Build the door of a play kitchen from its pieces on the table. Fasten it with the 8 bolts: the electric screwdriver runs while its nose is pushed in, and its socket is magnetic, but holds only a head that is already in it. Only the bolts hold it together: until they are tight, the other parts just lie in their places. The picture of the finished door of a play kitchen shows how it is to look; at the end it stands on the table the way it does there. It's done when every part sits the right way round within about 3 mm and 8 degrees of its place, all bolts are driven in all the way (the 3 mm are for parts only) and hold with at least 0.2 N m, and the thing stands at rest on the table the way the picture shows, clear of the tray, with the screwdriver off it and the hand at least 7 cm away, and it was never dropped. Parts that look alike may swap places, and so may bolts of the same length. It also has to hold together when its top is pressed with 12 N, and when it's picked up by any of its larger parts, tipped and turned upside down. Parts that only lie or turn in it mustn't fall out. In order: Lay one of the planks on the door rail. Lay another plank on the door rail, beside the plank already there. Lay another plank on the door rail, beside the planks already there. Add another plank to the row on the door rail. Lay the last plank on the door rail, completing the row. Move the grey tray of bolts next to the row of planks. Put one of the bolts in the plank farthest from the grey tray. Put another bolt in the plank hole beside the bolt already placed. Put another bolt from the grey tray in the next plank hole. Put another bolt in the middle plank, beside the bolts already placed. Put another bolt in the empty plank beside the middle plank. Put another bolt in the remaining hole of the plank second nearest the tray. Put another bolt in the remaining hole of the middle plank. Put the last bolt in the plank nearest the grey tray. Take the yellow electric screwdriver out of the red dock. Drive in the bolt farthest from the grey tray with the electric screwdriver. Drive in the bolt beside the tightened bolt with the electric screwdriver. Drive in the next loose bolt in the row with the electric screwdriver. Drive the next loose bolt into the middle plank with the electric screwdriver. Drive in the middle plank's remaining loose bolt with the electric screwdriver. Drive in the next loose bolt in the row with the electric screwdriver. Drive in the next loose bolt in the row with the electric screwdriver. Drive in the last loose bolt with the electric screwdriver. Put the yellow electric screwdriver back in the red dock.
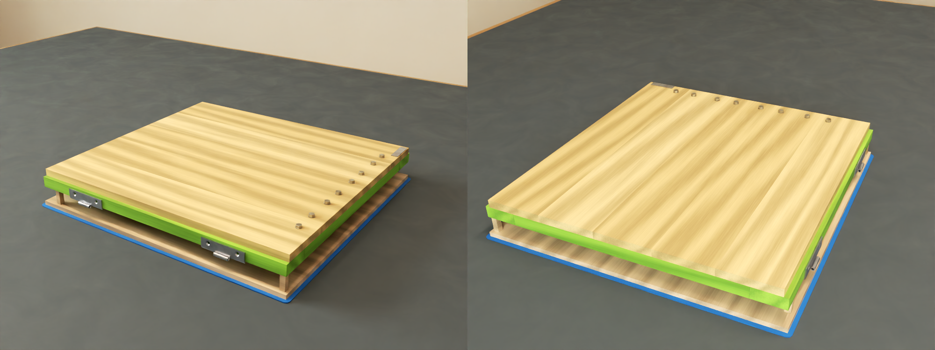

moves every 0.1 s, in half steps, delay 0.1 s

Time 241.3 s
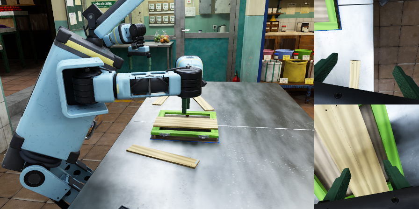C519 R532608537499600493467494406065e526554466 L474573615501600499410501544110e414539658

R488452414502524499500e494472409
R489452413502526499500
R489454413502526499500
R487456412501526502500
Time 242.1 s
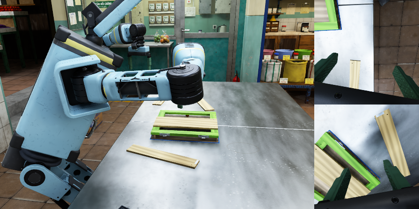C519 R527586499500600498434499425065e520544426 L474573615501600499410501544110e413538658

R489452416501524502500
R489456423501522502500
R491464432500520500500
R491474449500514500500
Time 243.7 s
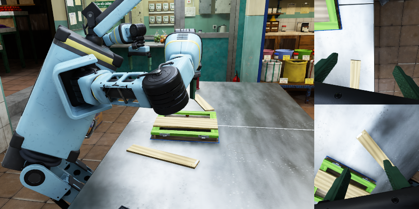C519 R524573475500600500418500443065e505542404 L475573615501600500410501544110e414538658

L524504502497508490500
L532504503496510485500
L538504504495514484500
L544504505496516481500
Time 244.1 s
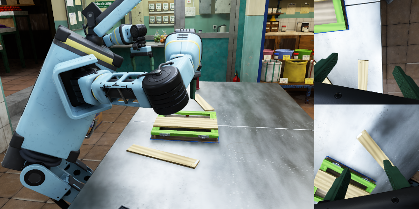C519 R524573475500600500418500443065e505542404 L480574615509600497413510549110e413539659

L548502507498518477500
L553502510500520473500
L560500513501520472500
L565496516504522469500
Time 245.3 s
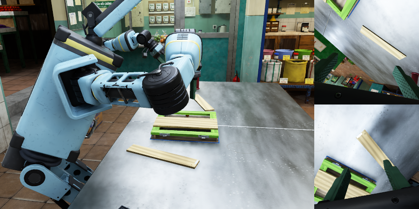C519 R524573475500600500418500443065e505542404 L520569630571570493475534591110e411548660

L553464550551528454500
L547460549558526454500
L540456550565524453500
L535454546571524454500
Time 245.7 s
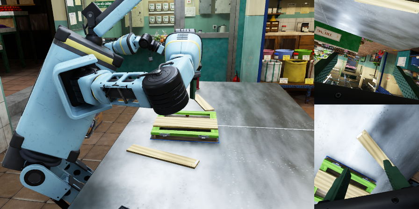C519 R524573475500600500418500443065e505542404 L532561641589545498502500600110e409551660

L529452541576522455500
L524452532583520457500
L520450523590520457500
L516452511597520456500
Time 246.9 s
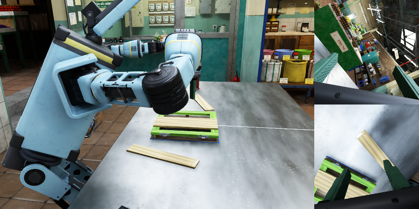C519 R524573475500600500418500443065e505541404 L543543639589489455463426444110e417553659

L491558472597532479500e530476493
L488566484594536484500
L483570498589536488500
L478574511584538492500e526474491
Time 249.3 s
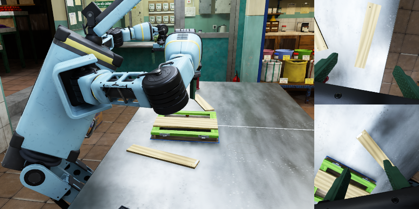C519 R524573475500600500418500443065e505542404 L508577677500600500405500530110e436531650

hold
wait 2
L500500500500502500500
hold
hold
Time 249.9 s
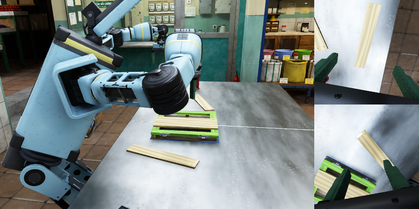C519 R524573475500600500418500443065e505542404 L508577677500600500405500531110e436531650

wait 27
L500502500500500500487
L500510500
L500520500500500500477
L500536500
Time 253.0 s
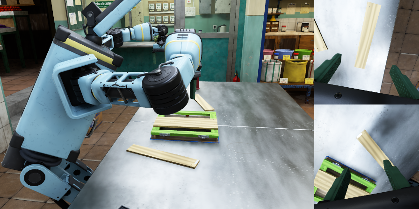C519 R524573474500600500418500443065e505542404 L508578677500600500405500531090e436531650

L500554500500498500495
L500570500
L502578499e499524506
L500580500
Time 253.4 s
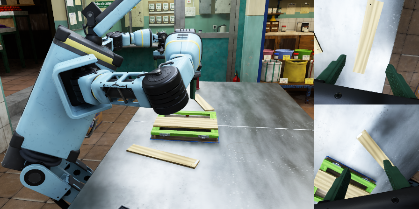C519 R524573475500600500418500443065e505542404 L508591677499600500405499530080e435536651

L500578500
L500570500
L500562500
L500544500
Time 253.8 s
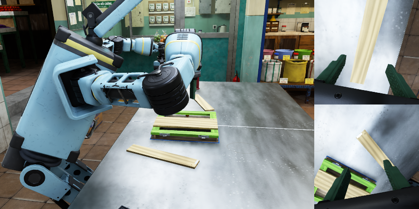C519 R524573475500600500418500443065e505542404 L508608677499600500405499530080e436542652

L500528500
L500512500
hold
L500500500
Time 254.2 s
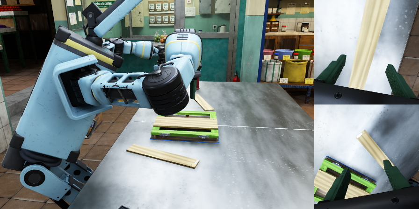C519 R524573475500600500418500443065e505542404 L508613677500600500405500530080e436545652

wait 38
L500504500500500500496
L500512500
L501524502500500500496
L503540500
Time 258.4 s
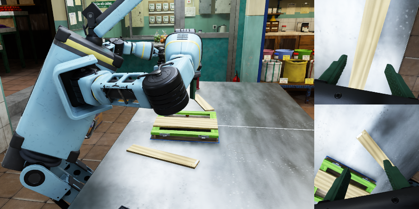C519 R524573475500600500418500443065e505542404 L508615677500600500405500530071e436545652

L503554500500500500497
L503566500500502500500
L503566500
L503554500
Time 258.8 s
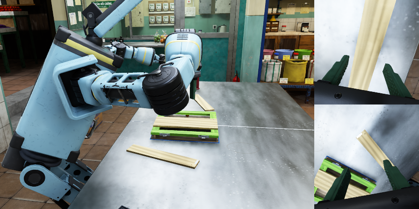C519 R524573475500600500418500443065e505542404 L508627677499600500405499531069e439551652

L500538500
L500526500e508506494
L500516500
L500508500
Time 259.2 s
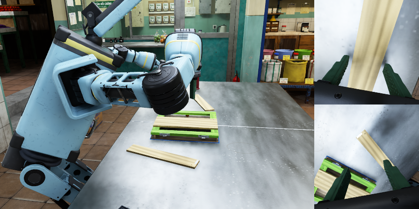C519 R524573475500600500418500443065e505542404 L509635677500600500405500531069e441555650

L500506500
hold
L500500500
hold
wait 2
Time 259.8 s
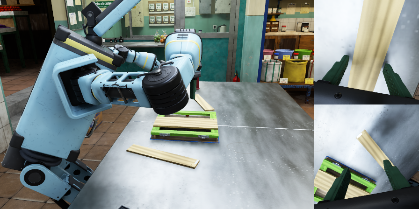C519 R524573475500600500418500443065e505542404 L508636677500600500405500531069e441555650

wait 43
L500500500500500500460
L500500500500500500460
L500500500500500500460
L500500500500500500490
L500500500500500500490
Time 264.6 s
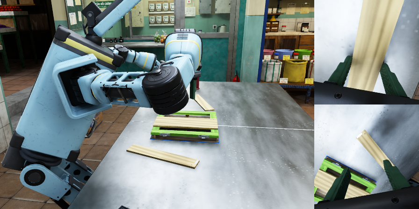C519 R524573475500600500418500443065e505542404 L508636677499600500405499531056e441555650

L500498500500500500490
L500496500
L500486500
L500476500
L500462500
L500452500
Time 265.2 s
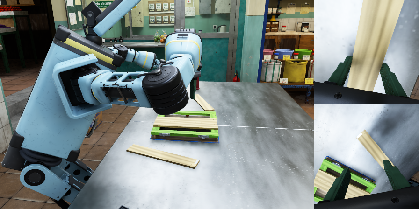C519 R524573475500600500418500443065e505542404 L508633677500600500405500531056e441554650

L500442500
L500434500
L500432500
L500436500
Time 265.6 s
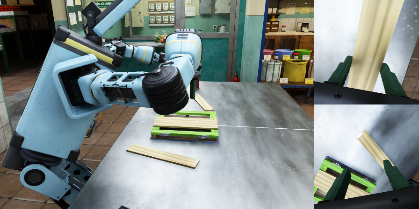C519 R524573475500600500418500443065e505542404 L508621677500600500405500531056e438548652

L500452500
L500470500
L500484500
hold
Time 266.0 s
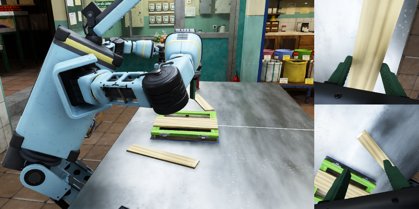C519 R524573475500600500418500443065e505542404 L508610677499600500405500531056e437544652

hold
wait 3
B497501500
B488507500
B474514500
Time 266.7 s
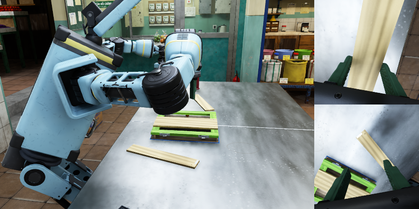C519 R524574475500600500418500443065e505542404 L508610677499600500405499531056e437544652

B465519500
B464520500
B472515500
B486507500
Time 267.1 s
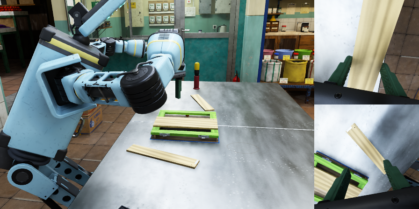C519 R508573477500600500418500443065e490542406 L492609680500600500405500531056e422544655

R510506497501500502500 B498502495
B503502485
B503504473
B502506462
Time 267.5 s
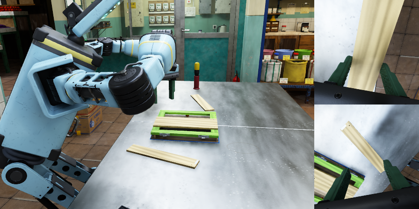C519 R505574476500600500417500444065e484542405 L493610678499600500406499533056e420544655

R496498501 B501509452
B501510443
B502512435
B502513430
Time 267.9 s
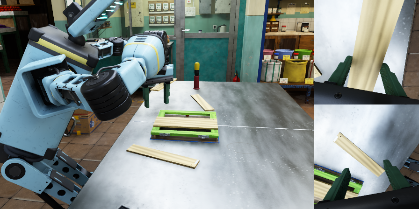C519 R497573463500600500410500457065e467542396 L514610665499600500411500546056e440544652

B502513426
B503513424
B503514423
B503514423
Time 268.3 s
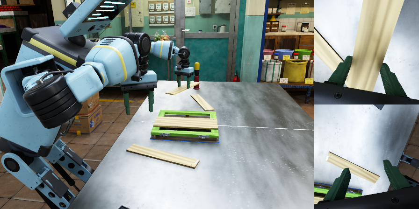C519 R482573446500600500403500478065e438542387 L544610639499600500423499564056e468544643

B502513426
B502512432
B502511438
B502509446
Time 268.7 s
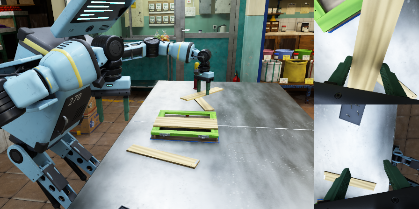C519 R464573432500600500400500500065e407542384 L567610606499600500440499580056e494544627

B502508454
B501506464
B501504475
B500502487
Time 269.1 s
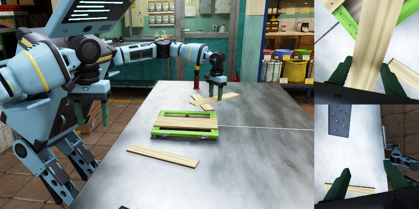C519 R451574425500600500401500514065e388542386 L578610583499600500452499588056e509544614

hold
hold
hold
hold
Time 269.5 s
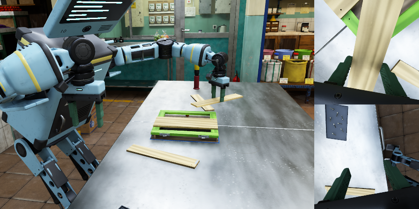C519 R448573424500600500401500517065e385542387 L579610579500600500454499589056e511544612

hold
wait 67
L498498497500496500500
L494494495500492500500
L486488488500482500500
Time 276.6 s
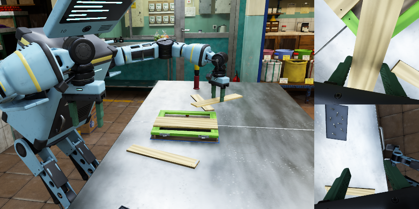C519 R448573424500600500401500517065e385542387 L579610579500600500453499588056e511544612

L479482478500470500500
L473478470502462499500
L468478464503456500500
L464480462501450502500
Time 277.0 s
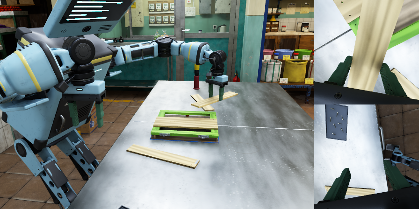C519 R448573424500600500401500517065e385542387 L575606575500600501436499577056e510541614

L464482462500448500500
L464484462502448499500
L464488462502448499500e498480497
L464492462502450499500
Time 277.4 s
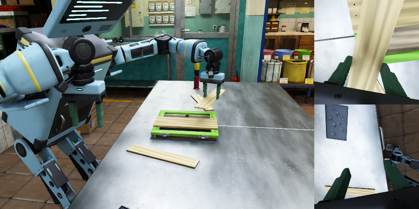C519 R448573424500600500401500517065e385542387 L567602566500600502412499547056e509538614

L463496461502450499500
L463500461502448499500
L465498461499448498500
L465500461499448498500
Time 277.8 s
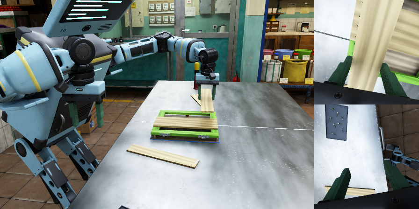C519 R448574424500600500401500517065e385541387 L559601558500600504400500510056e509535613

L464504462500450497500e502486483
L463508461502450499500
L463508461502448499500
L465510461500448497500
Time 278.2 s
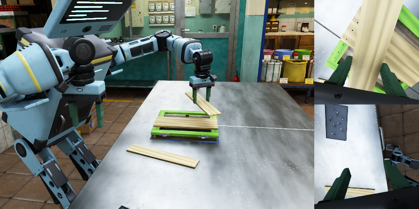C519 R448574424500600500401500517065e385542387 L551602549500600505404502471056e510533609

L464514462500448497500
L464518462500450497500
L463522461500450497500
L461524462500448497500e506492468
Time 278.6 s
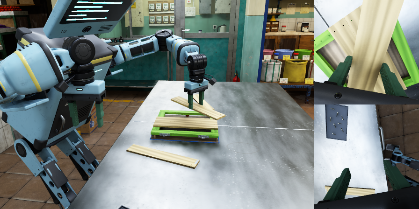C519 R448573424500600500401500517065e385542387 L544605540501600506423504437056e511532604

L464526462500448497500
L464528462502450496500
L465534464502450496500
L469534466500454497500
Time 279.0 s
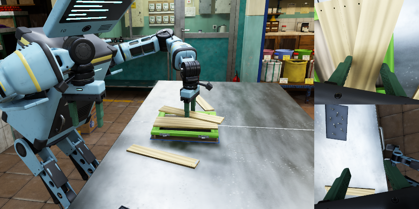C519 R448574424500600500401500517065e385542387 L536611532501600507453507412056e512531597

L474538472500462497500
L483538480500474497500
L490532490499486498500
L495524496500492500500
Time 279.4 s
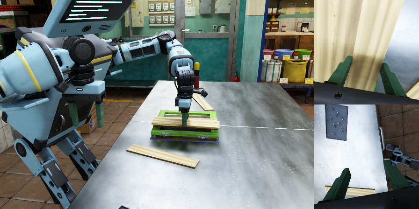C519 R448574424500600500401500517065e385542387 L530619525502600509480509402056e514534590

L499514498
L500508500
hold
hold
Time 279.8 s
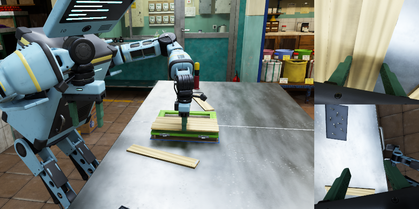C519 R448573424500600500401500517065e385542387 L530623525501600509483509402056e514536588

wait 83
L499500498
L499502498497500500500
L499506496
L500508497
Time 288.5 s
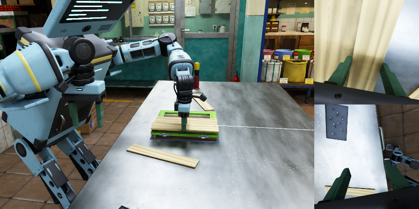C519 R448574424500600500401500517065e385542387 L529624525502600508483508402056e514536589

L499508498
L500508500
L500508500
L500506500
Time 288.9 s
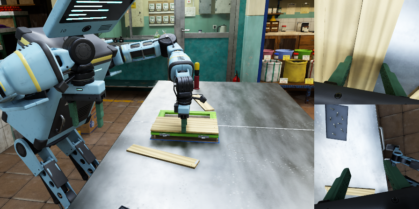C519 R448573424500600500401500517065e385542387 L529626524502600507483508402056e515537588

L501504502
L501502502
L501502502499500498500e499494498
hold
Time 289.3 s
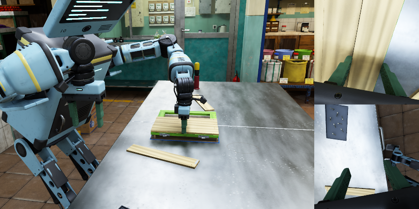C519 R448573424500600500401500517065e385542387 L530626525501600507483507402056e515538588

hold
hold
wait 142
L500502500500500500514
L500502500500500500510
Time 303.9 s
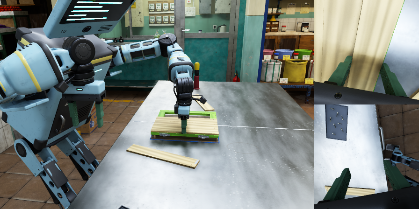C519 R448573424500600500401500517065e385542387 L530627525502600507483507402056e515537588

hold
L500500500
hold
hold
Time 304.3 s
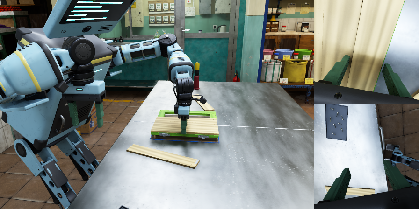C519 R448573424500600500401500517065e385542387 L529627525502600507483507402066e515537588

hold
hold
hold
hold
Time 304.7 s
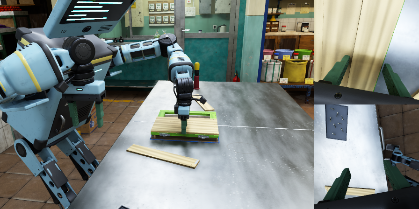C519 R448573424500600500401500517065e385542387 L529627525502600507483507402066e515537588

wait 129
L500498500
L500496500
L500492500500500500489
L500488500
L500486500498500501475
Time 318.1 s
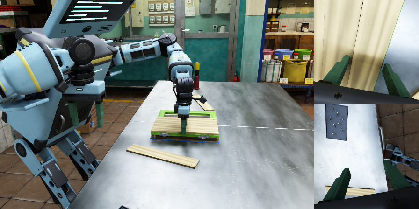C519 R448573424500600500401500517065e385542387 L529626525502600507483507402066e515536588

L500488500
L500490500498500501485
L500494500496500501500
L501498502496500501487
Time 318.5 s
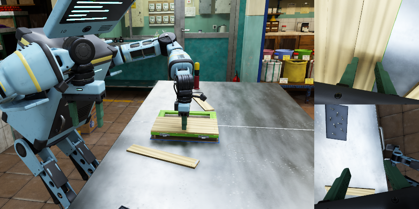C519 R448573424500600500401500517065e385542387 L529623525501600506483506402027e514535590

L501500502496500501500
L500502500497500502500
L500504500497500502500
L500506500
